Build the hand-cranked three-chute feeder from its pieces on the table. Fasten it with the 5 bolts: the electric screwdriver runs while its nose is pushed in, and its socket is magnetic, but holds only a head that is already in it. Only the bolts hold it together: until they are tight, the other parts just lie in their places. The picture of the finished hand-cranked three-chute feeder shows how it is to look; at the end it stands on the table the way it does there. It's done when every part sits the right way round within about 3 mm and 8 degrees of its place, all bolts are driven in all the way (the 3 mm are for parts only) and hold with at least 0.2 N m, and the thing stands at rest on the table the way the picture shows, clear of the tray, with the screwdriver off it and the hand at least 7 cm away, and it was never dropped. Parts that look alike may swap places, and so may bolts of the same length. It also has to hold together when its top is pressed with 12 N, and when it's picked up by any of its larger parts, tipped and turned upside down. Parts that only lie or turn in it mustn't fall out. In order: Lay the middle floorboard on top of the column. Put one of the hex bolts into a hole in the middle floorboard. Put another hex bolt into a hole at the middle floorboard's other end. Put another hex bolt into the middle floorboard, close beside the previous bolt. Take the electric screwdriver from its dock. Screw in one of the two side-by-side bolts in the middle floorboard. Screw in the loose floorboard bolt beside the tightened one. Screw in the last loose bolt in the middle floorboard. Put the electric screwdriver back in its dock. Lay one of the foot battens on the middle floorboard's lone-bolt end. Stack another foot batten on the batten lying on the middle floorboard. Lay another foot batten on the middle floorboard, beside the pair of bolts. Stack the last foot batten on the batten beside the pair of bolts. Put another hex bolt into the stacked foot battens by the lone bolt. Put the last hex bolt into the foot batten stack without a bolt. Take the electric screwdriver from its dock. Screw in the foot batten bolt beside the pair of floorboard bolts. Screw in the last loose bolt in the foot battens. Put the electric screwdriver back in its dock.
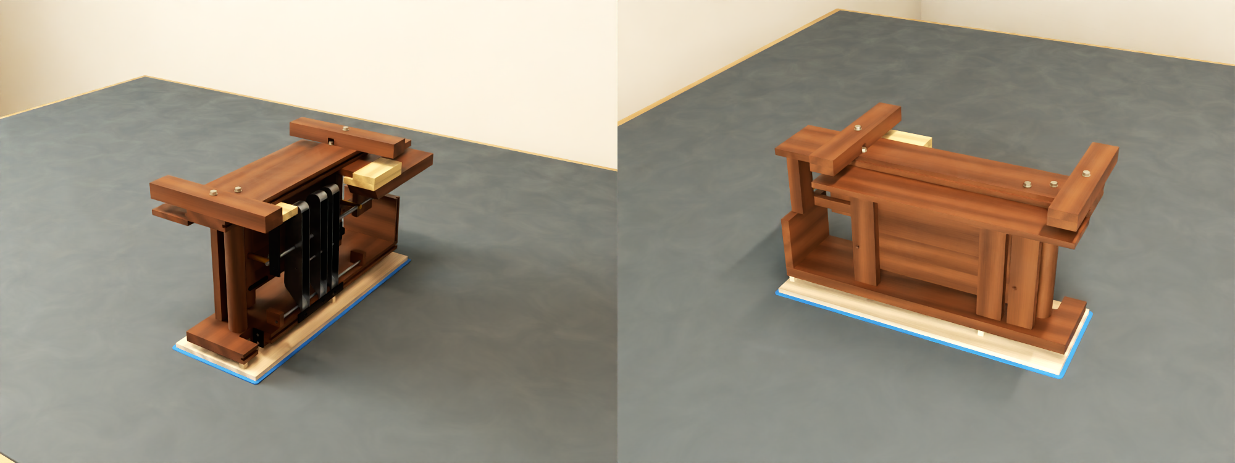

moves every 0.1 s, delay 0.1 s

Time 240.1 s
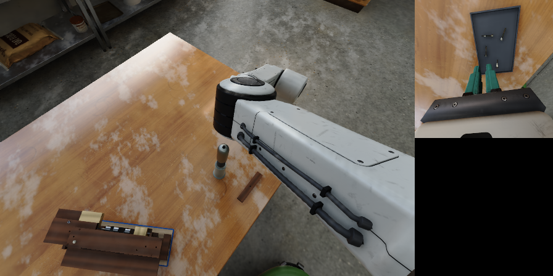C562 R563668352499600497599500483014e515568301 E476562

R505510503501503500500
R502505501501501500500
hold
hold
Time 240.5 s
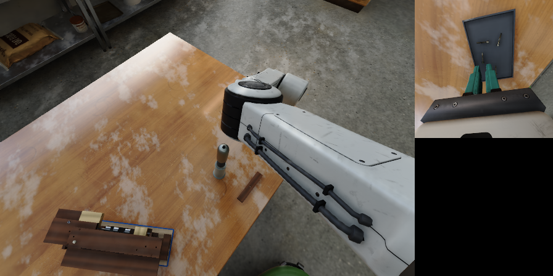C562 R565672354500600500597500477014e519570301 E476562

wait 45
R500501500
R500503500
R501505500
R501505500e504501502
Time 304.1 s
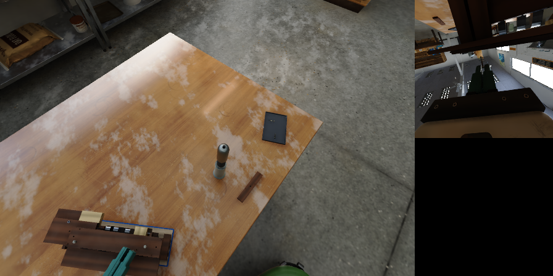C562 R456628245543510590410499543006e505586180 E476562

hold
hold
hold
hold
hold
hold
hold
hold
hold
R500500500
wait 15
R500502500
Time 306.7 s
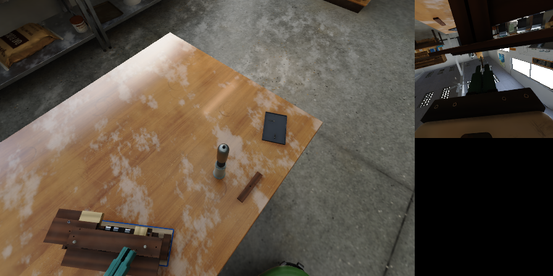C562 R456629245543510590410499543006e504586180 E476562

R500504500
R501505501
R501504501
R500503500
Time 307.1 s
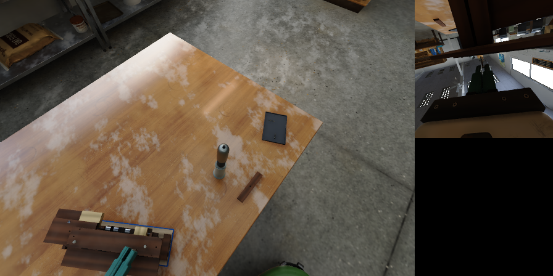C562 R456630245543510590410499543006e504586181 E476562

R500502500
hold
hold
R500501499
hold
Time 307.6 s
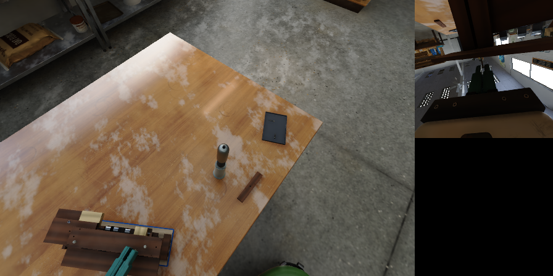C562 R456631246543510590410499543006e504587181 E476562

hold
R500501500500500500500
hold
R500500500
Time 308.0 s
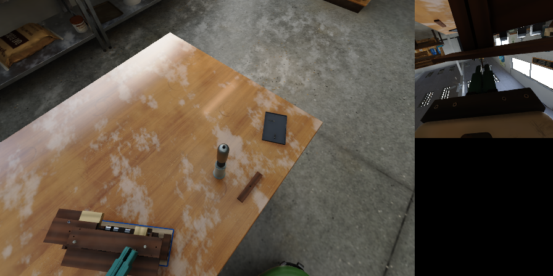C562 R456631245543510590410499543006e504587182 E476562

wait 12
R500501501
hold
R500500500
hold
hold
hold
hold
hold
hold
hold
hold
hold
R500499500
hold
R501499500
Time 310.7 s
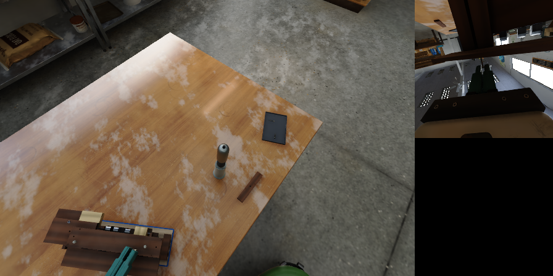C562 R456631245543510590410499543006e504587182 E476562

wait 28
R500500500
hold
R500501500
hold
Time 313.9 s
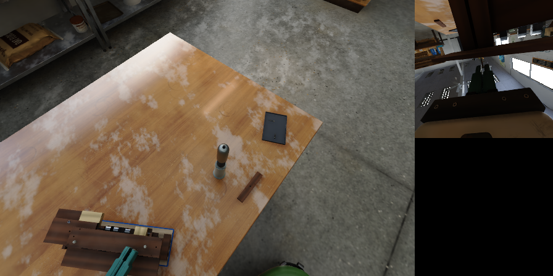C562 R456631245543510590410499543006e504587182 E476562

R500501500
R500502500
R500500500
hold
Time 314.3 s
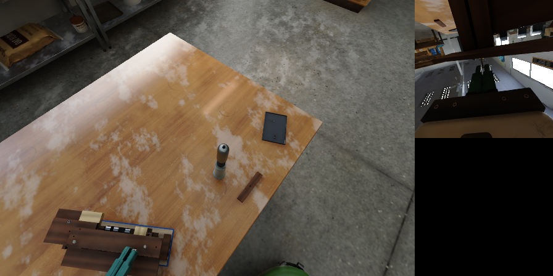C562 R456631245543510590410499543006e504587182 E476562

R500500500500500500500
hold
hold
hold
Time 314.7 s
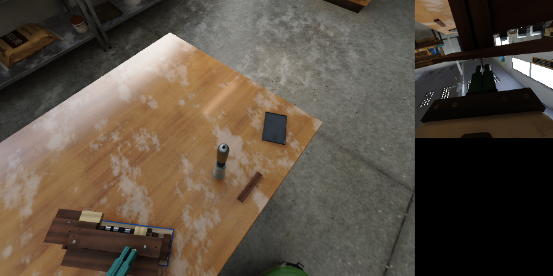C562 R456631245543510590410499543006e504587182 E476562

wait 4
R500499500
R500498500
R500498499
hold
hold
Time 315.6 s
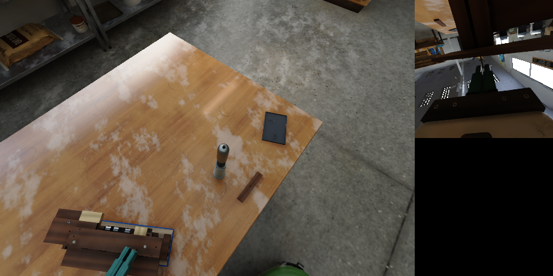C562 R456631245543510590410499543006e504587182 E476562

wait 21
R500500500
R500501500
hold
hold
R501501500
hold
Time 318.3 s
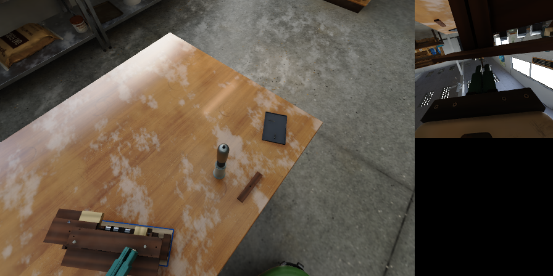C562 R456631245543510590410499543006e504587182 E476562

R500501500
R500500500
hold
hold
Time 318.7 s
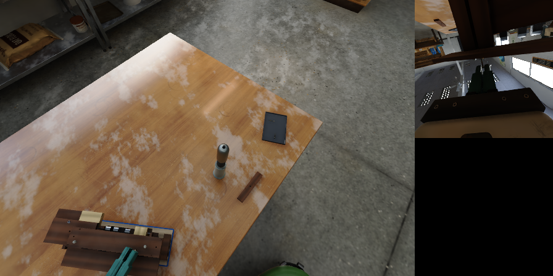C562 R456631245543509590410499543006e504587182 E476562

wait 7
R500499500
R500498500
hold
R501499501
hold
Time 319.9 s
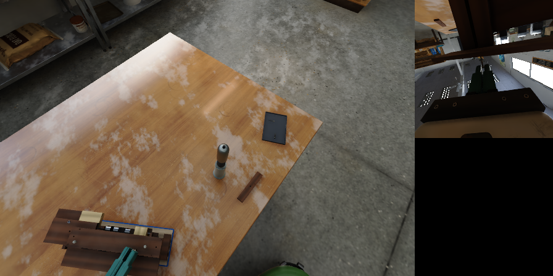C562 R456631245543510590410499543006e504587182 E476562

hold
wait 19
R500500501
hold
R500501500
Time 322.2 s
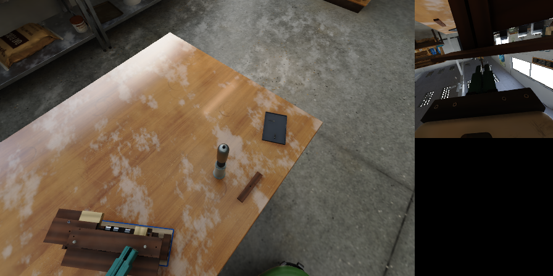C562 R456631246543510590410499543006e504587182 E476562

hold
R500501500
hold
R500501500
hold
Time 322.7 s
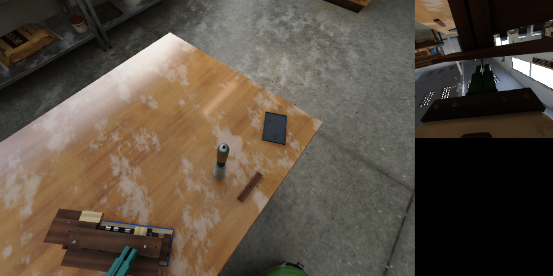C562 R456631246543509590410499543006e504588182 E476562

R500500500
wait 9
R500499500
hold
R499498499
R499499498
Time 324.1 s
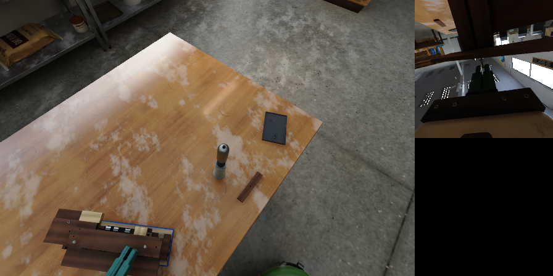C562 R456631246543510590410499543006e504587182 E476562

hold
hold
R500499500
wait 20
R500500499
R500501499
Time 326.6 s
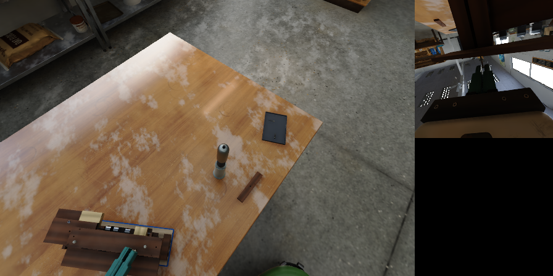C562 R456631245543510590410499543006e504587182 E476562

hold
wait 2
R500501501
hold
R500501500
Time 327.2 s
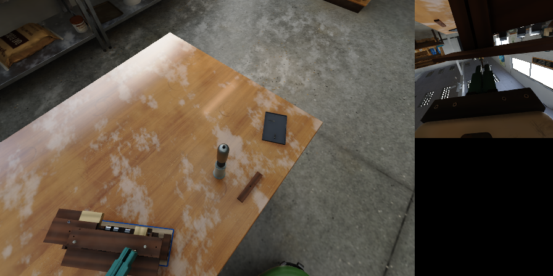C562 R456631245543510590410499543006e504587182 E476562

R500500500
hold
hold
hold
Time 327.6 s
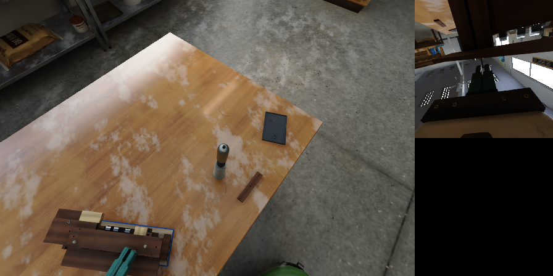C562 R456631245543510590410499543006e503587183 E476562

hold
hold
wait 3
R501499500
hold
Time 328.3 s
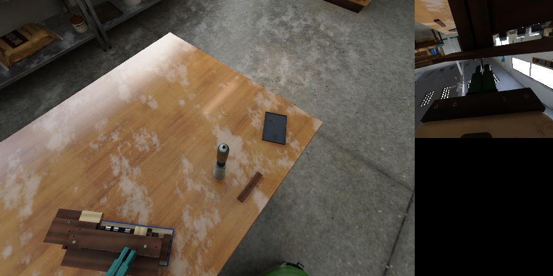C562 R456631245543510590410499543006e503587183 E476562

R501499500
R502499501
R502499501
hold
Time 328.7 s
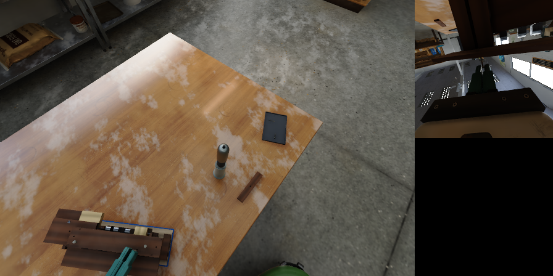C562 R456631245543510590410499543006e504587182 E476562

hold
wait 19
R500501500500501500500
hold
hold
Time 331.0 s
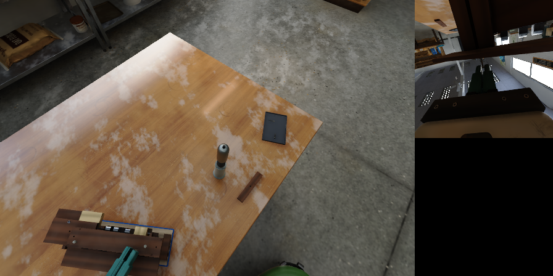C562 R456631245544510589410499544006e504588182 E476562

R501501500
hold
R500500500
hold
hold
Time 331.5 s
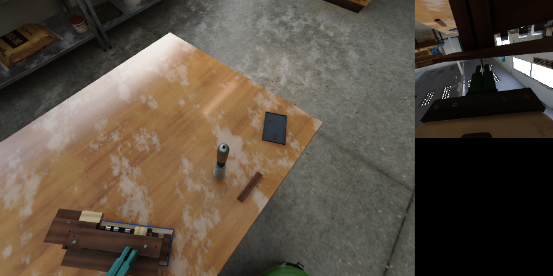C562 R456631245544509589410499544006e504588182 E476562

hold
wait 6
R501499500
R500498500
R499498499
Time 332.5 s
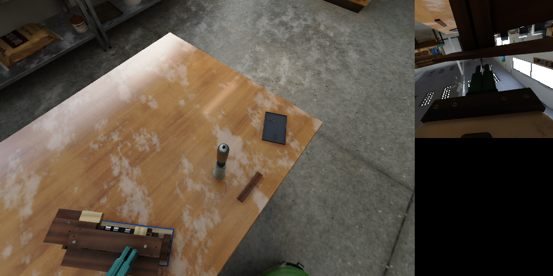C562 R456631245544510589410499544006e504588182 E476562

hold
hold
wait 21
R499500500
hold
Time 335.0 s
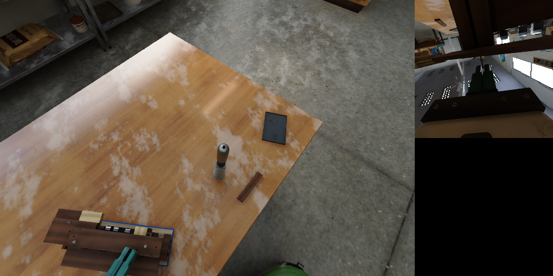C562 R456631245544510589410499544006e504587182 E476562

R500500499
hold
R500501500
hold
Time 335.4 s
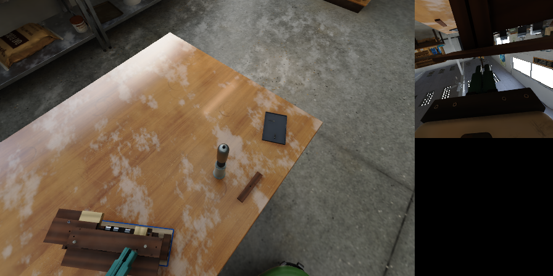C562 R456631245544510589410499544006e503587182 E476562

R500501500
hold
R501502500
hold
